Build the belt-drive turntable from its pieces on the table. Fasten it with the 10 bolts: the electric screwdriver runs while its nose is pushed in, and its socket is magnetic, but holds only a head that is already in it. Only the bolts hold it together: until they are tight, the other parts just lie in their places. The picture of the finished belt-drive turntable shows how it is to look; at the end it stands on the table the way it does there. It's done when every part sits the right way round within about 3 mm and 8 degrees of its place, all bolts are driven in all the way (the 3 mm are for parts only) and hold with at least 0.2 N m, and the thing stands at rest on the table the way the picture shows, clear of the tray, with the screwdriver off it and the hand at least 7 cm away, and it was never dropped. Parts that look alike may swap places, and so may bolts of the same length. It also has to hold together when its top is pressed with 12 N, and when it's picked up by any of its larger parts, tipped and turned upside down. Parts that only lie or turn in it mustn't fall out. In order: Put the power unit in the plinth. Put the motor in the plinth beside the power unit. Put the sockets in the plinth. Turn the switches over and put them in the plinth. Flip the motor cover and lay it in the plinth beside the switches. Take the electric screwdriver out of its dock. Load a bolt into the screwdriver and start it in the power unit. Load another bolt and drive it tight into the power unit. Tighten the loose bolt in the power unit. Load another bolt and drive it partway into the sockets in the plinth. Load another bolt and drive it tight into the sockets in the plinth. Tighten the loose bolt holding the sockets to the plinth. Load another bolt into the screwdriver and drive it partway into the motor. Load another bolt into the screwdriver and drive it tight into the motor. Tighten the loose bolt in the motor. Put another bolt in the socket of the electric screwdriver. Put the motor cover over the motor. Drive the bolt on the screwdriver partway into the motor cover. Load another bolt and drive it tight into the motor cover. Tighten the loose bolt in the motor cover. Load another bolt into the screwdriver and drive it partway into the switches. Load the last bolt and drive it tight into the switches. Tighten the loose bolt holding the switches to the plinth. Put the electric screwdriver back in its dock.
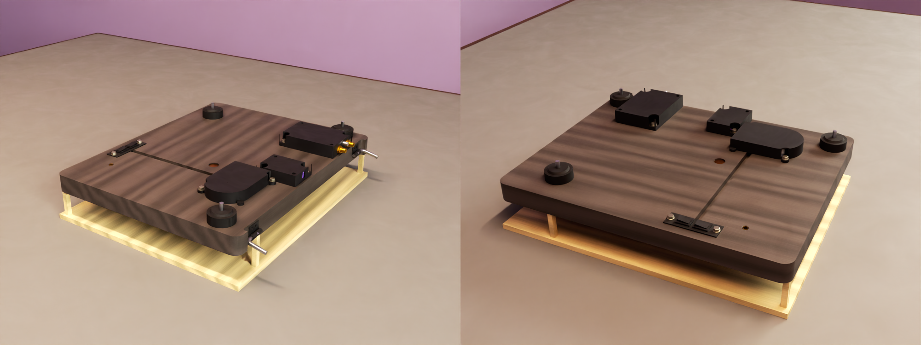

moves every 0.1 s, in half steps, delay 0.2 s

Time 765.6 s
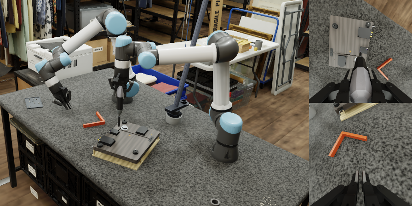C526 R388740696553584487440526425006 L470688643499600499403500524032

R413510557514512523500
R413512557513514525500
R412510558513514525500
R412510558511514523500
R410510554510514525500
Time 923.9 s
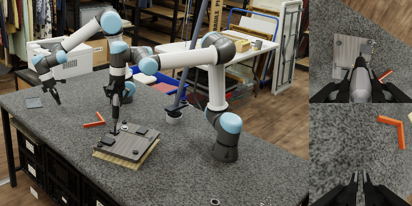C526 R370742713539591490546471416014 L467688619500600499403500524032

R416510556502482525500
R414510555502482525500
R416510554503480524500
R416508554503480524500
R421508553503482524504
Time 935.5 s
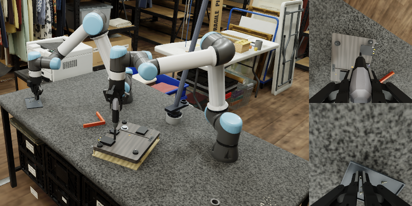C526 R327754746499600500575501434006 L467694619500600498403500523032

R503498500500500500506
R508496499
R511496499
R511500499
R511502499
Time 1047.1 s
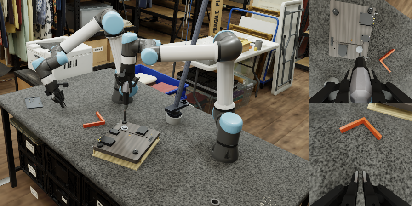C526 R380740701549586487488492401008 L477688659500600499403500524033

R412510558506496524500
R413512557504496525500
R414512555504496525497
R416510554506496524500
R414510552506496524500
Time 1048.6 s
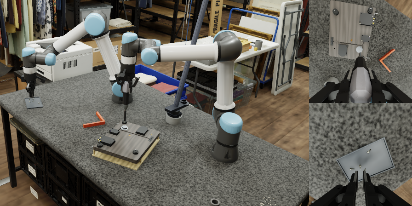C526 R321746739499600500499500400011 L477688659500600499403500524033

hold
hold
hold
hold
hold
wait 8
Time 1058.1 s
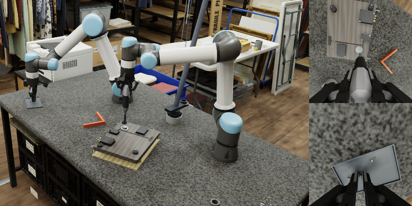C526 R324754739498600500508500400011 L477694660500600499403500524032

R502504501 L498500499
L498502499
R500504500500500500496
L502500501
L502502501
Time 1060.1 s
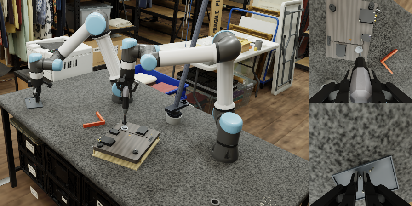C526 R330754739498600500508500400010 L477695660499600499403500524032

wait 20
L500498500
L500502500
L500504500
L500504500
L498502499
hold
hold
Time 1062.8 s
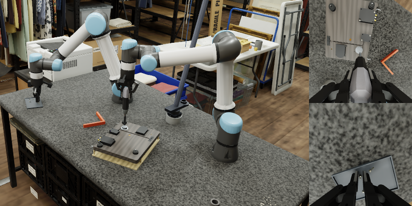C526 R330754739498600500508500400010 L477696660500600499403500524032

L501500498
hold
L503498500
L502498501
L500498503
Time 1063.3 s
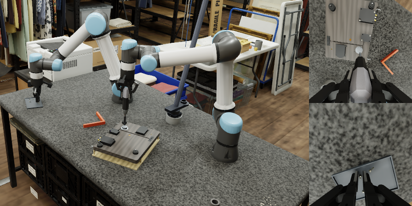C526 R330754739498600500508500400010 L477696660500600499403500524032

hold
L499500502
hold
L497500500
L498500499
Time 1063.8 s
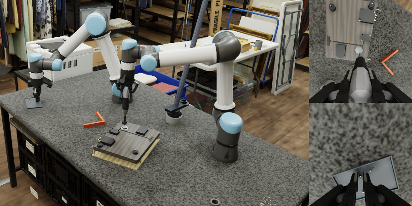C526 R330754739498600500508500400010 L477696660500600499403500524032

L500498497
hold
L501498498
hold
L502500501
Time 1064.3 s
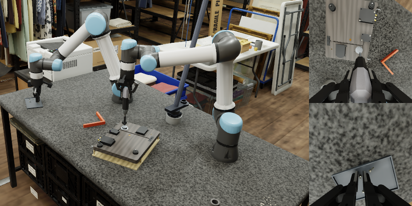C526 R330754739498600500508500400010 L477696660500600499403500524032

hold
hold
hold
hold
hold
hold
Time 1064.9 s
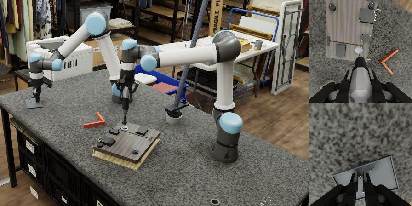C526 R330754739498600500508500400010 L477696660499600499403500524032

hold
hold
hold
hold
hold
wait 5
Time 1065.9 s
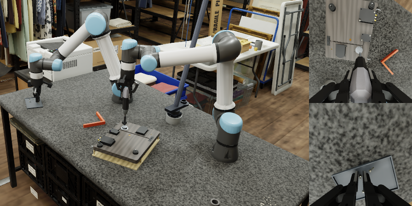C526 R330754739498600500508500400010 L477696660499600499403500524032

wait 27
L500502500
L498508499
L498510499
hold
hold
hold
hold
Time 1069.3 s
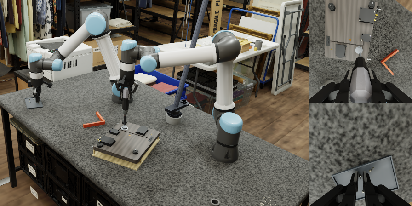C526 R330754739498600500508500400010 L477697660500600499403500524032

L500504500
hold
hold
hold
hold
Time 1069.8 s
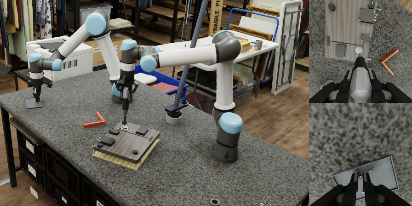C526 R330754739498600500508500400010 L477697660500600499403500524032

hold
hold
L500502500
L500496500
L500494500
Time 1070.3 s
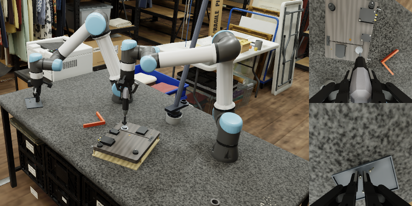C526 R330754739498600500508500400010 L477697660500600499403500524032

L500496500
hold
L500498500
hold
hold
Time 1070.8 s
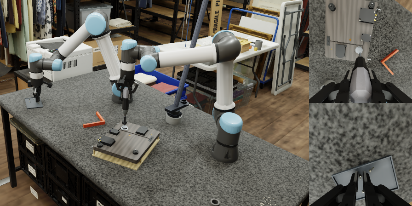C526 R330754739498600500508500400010 L477697660500600499403500524032

hold
hold
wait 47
R500498500 L502494501
R500492500 L502488501
R497484500 L500480500
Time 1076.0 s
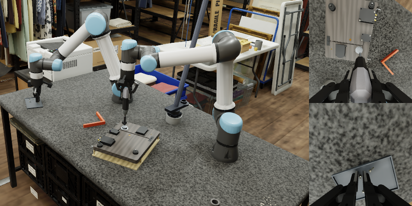C526 R330754739498600500508500400010 L477697660500600499403500524032

R492480501500500500503 L498472496
R484474500500500503500 L498464490
R483472498500500503495 L497454482
R487478499500500503500 L499444467
R490486499 L500436455
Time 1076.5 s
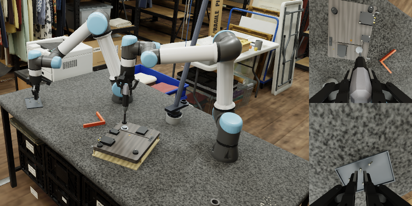C526 R328749739497600500508500400013 L477691659500600499403500524032

R496494499500500500505 L499434446500498500500
L499440446
R500500500 L500450455500500500500
L499462467
L499480483
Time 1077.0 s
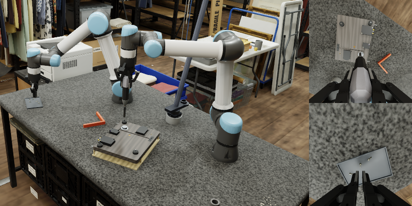C526 R326746739496600500508500400008 L477675647499600499403499523032

L499492492
L501498498
L502500501
L500502500
L500502500
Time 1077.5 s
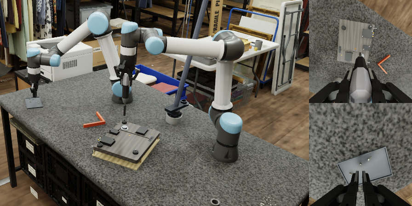C526 R326746739496600500508500400008 L477671642499600499403500523032

hold
L500500500
hold
hold
hold
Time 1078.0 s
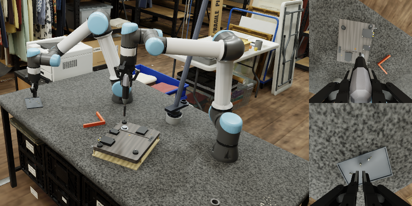C526 R326746739496600500508500400008 L477672642499600499403500523032

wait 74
R500504500
R500510500
R500518500
R500524500
R500528500
R497522500
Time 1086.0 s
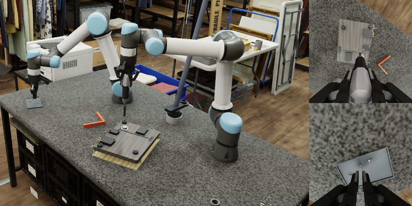C526 R326749739496600500508500400008 L477672642499600499403500523032

R497514500
R499510502
R500508500
R500504500
R500502500
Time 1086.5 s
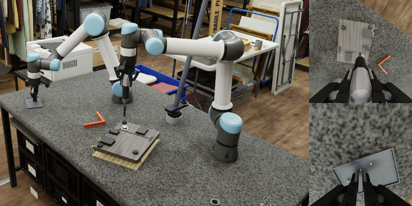C526 R326753739496600500508500400008 L477672642499600499403500523032

R500504500
hold
hold
R500502500500500500495
hold
hold
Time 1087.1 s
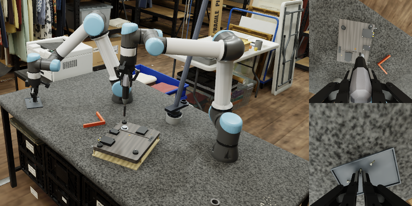C526 R326754739496600500508500400008 L477672642499600499403500523032

hold
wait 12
R500498500
R500492500
R500486500
R505484497498500499500
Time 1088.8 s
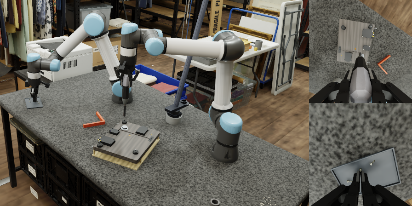C526 R326754739496600500508500400002 L477672642499600499403500523032

R515482489498500496500
R531480480498502493500
R545482470498504487500
R563486459496504483500
R576488450494504479500
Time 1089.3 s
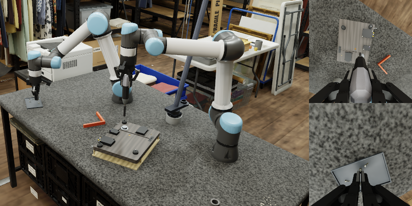C526 R330750736499600499507499400002 L477672642499600499403500523032

R584488444496504478500
R586488442496506475500
R587488441496506475500
R586490442496506475500
R588490442494506473500
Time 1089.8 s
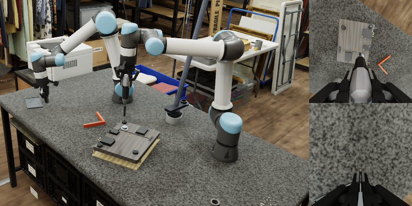C526 R352746721519598494501494400002 L477672642499600499403500523032

R589490445494504473500
R587488443496504475500
R586488442497506473500
R584488444496506475500
R586486445496504475500
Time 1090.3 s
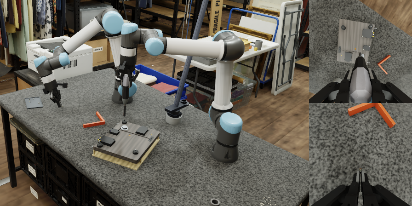C526 R377743705540591489495491401002 L477672642499600499403500523032

R587486443497504473500
R586488442497504473500
R587488441496506475500
R587486441496506475500
R586486442497504473500
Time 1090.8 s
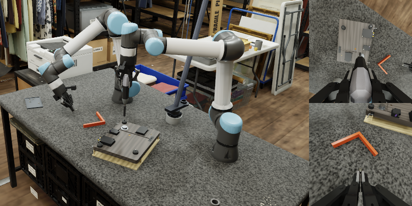C526 R401740690560579485489490401002 L477672642499600499403500523032

R586488442497504473500
R586488442497504473500
R586490442497504473500
R586490442497504473500
R587488441498504475500
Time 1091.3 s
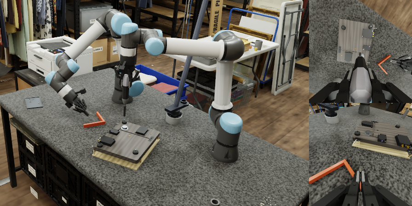C526 R425736674576562482483492402002 L477672642499600499403500523032

R587486441498504475500
R587486441497504473500
R584488441497504473500
R584490441498504475500
R580490445499504477500
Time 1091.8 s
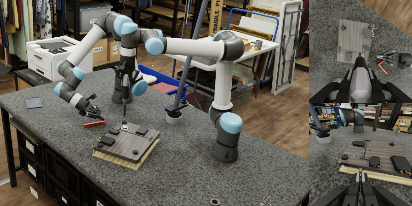C526 R447733659587545479480495402002 L477672642499600499403500523032

R575490451499504477500
R561492461497502482500
R546494469498502487500
R534496479499502492500
R522498490
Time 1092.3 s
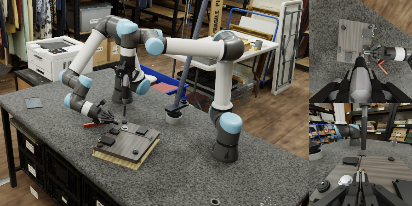C526 R468730645594527478477498403002 L477672642499600499403500523032

R512498495
R508500497
R504500498
hold
hold
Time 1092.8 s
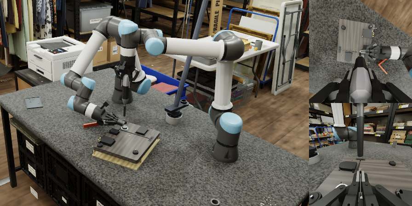C526 R474729642595523477477499403002 L477672642499600499403500523032

hold
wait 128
L500508500
L500520500
L500524500
L500522500
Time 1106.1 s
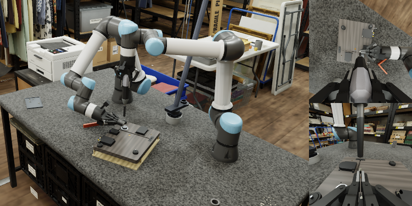C526 R474729642595523477477499403002 L477672642499600499403499523032

L501518498
L501512498
R500498500 L500506500
hold
L500500500
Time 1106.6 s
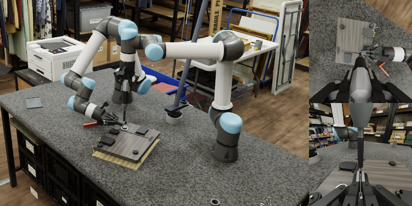C526 R474729642595523477477499403002 L477678642499600499403500523032

L500502500
hold
hold
L501498498
hold
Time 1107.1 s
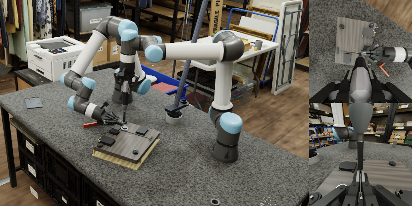C526 R474729642595523477477499403002 L477680642499600499403500523032

L501500498
L497498497
L496498499
L496498502
L499498504
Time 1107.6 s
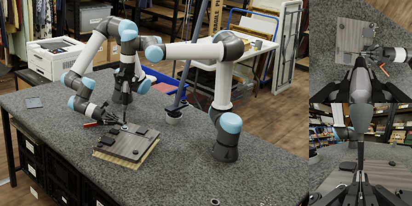C526 R474729642595523477477499403002 L477680642500600500403500523032

L503498503
L504500501
L504500498
R500500500 L500500497
L497498497
